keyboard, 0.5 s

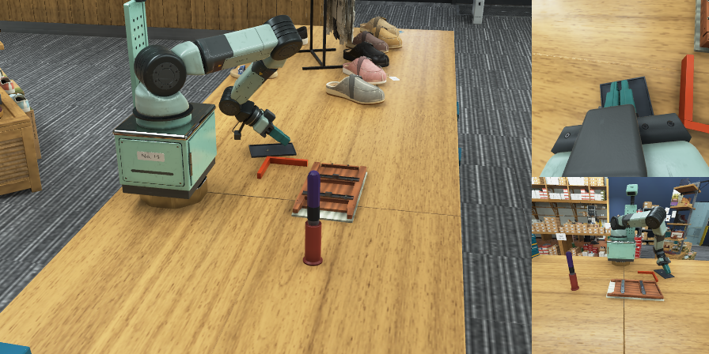R 52 865 2126, 76 65 8, 10 0 -99, 6. Camera 901, -1 43 90, 100 1 0

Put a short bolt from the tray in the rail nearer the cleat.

> d31 r17 s82 k5 q22 j15 z5
